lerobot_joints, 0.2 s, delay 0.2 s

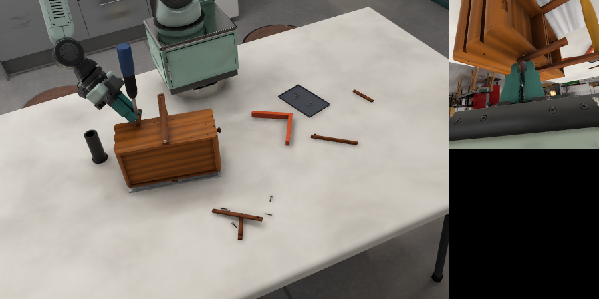R joints 96 49 45 121 13 34 -122, 304 -276 188, 45 48 -76, -78 63 -6, 10. Camera 1240 -337 920, -67 22 -70, 39 92 -8
{"j1.pos": 95.5, "j2.pos": 48.5, "j3.pos": 45.1, "j4.pos": 120.7, "j5.pos": 12.6, "j6.pos": 33.7, "j7.pos": -122.2, "grip.pos": 11}

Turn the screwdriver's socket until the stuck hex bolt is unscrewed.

{"j1.pos": 89.8, "j2.pos": 51.3, "j3.pos": 43.5, "j4.pos": 111.7, "j5.pos": 4.5, "j6.pos": 47.2, "j7.pos": -126.1, "grip.pos": 0}
